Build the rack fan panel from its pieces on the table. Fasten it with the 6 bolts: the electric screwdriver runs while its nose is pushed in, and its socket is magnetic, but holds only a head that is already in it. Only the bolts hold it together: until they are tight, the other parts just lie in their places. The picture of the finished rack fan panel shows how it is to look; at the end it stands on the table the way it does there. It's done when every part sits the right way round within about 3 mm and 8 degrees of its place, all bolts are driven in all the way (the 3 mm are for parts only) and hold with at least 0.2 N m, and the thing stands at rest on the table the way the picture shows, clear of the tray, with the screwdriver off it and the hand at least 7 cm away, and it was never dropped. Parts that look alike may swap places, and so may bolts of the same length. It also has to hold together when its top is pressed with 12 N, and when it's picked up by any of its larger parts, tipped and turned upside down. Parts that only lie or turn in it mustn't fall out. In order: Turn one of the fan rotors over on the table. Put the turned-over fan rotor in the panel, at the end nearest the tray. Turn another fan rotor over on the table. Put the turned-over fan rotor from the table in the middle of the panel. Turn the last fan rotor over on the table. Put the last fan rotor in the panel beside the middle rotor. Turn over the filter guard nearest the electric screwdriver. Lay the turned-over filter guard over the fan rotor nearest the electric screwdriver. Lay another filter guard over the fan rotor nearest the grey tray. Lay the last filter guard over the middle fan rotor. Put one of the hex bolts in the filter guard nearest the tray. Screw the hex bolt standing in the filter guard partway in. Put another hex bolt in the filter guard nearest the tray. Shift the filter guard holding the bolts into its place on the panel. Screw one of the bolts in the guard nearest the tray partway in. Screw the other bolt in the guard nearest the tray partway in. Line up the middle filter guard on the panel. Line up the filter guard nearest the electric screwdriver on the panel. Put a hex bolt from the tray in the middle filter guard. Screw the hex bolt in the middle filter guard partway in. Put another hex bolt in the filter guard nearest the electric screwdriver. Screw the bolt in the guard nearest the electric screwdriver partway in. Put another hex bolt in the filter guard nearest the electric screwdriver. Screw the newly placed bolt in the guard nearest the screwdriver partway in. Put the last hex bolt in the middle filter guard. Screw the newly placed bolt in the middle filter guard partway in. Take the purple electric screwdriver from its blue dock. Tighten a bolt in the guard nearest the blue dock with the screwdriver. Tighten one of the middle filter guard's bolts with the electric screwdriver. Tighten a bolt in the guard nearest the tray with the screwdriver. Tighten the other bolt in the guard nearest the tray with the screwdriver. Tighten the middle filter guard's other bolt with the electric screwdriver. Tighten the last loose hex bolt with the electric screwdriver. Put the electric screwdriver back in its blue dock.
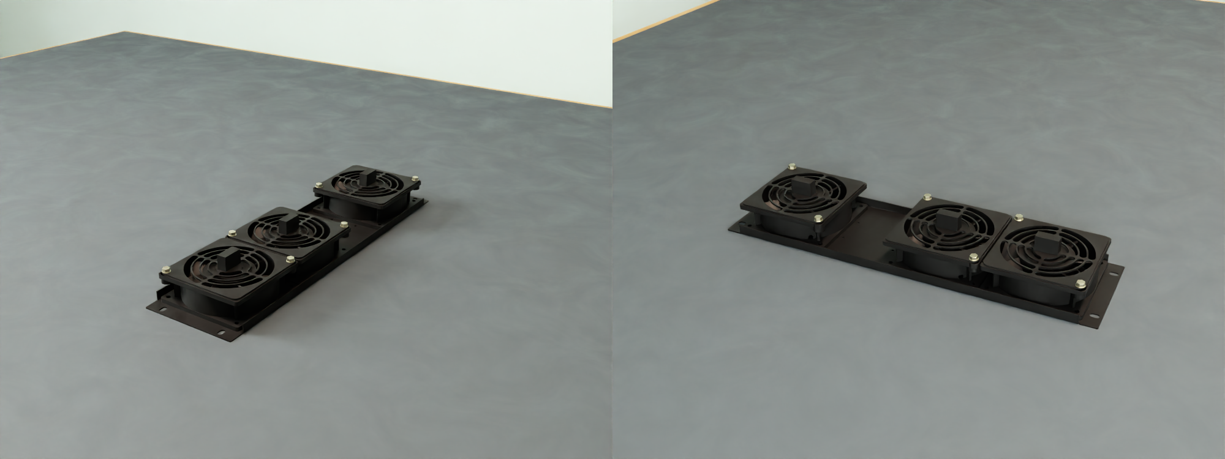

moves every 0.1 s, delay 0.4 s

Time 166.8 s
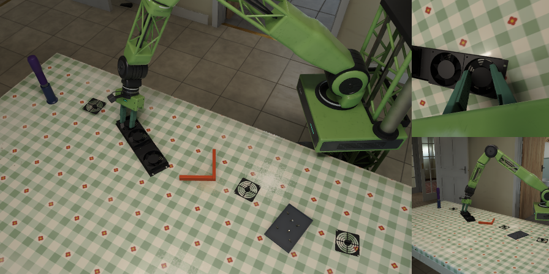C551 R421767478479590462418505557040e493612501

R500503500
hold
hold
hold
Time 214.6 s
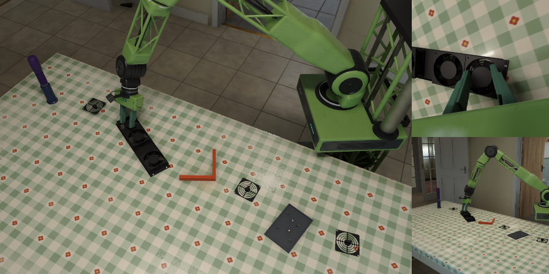C551 R421767478483590460419510558040e492613502

R501502499
R501503499
hold
R500503500
R499502500501500501500
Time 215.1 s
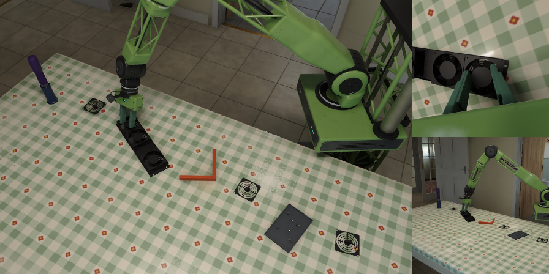C551 R421767478483590460419510558040e492613502

R499502500501500502500
R498502500502500502500
R499502500502500502500
R499502500502500503500
R500501500502500503500
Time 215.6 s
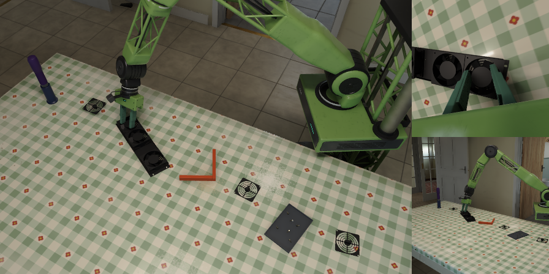C551 R421767478482590460419510558040e492613502

R500501500502500503500
R500501500502500503500
R500501500501500502500
hold
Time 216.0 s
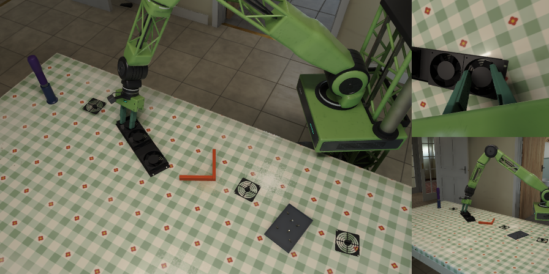C551 R421768478479590462419505558040e493612501

R500502500
hold
hold
R500502500500500500500
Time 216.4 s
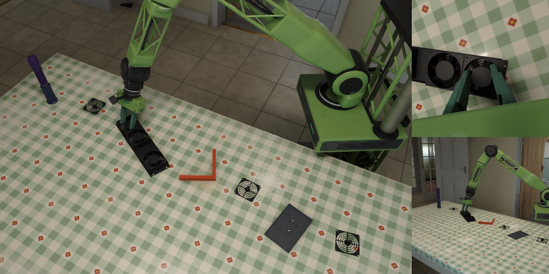C551 R421768478475590465419500558040e493611500

hold
hold
hold
hold
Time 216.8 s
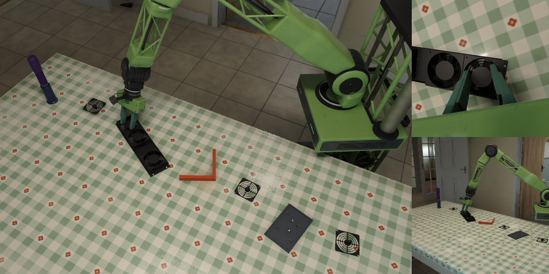C551 R421768478475590465419500558040e493611500

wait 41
R500501499
R500501499500500500514
R500501500500500500505
hold
hold
hold
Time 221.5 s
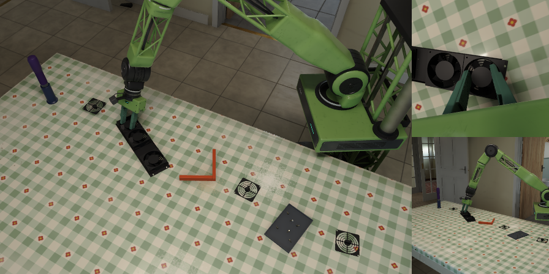C551 R421768478475590465419500558040e493611500

R499501499
hold
hold
hold
hold
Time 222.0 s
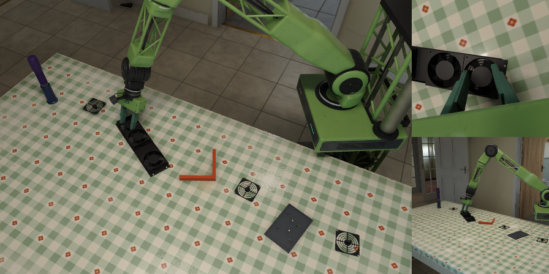C551 R421768478475590465419500558044e493611500

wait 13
R500498499
R500490500
R498482501500497500500
R494479504500493501500
R488483508500486503500
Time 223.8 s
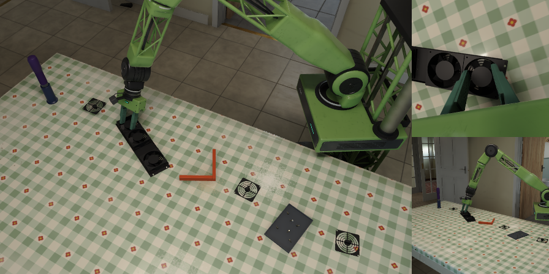C551 R421768478475590465419500558044e493611500

R481488513500477504500
R476492517501471505487
R474495520501469505500
R473496521502469505500
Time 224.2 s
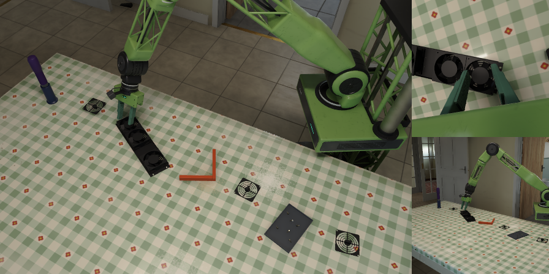C551 R420761478476590464416499554045e496608501

R473498520503469505500
R474500519503469505500
R475501519504469504500
R475503519505469503500
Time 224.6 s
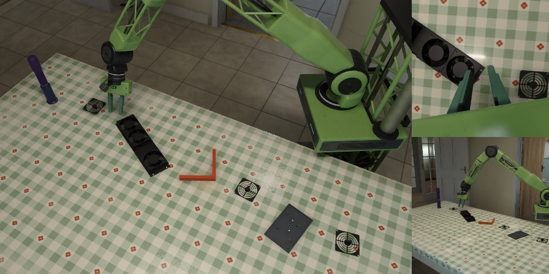C551 R410757487487589457401492512032e493613508

R475504519507469502500
R476506521507469501500
R476507521508470500500
R476508521508472499500
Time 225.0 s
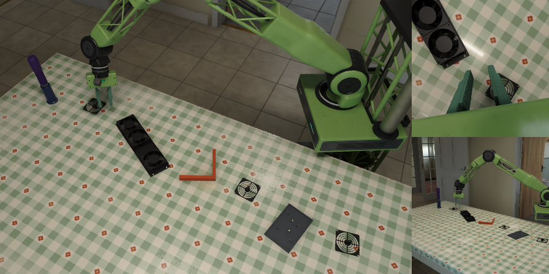C551 R399757496502591459407486465032e486624512

R479508518508476499500
R484508514507482499500
R489505509505488499500
R494503505503493499500
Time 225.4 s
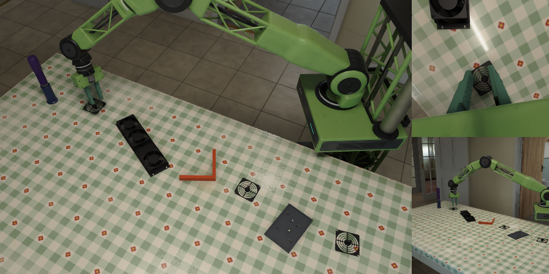C551 R389759505517595473433491426032e477639513

hold
hold
hold
hold
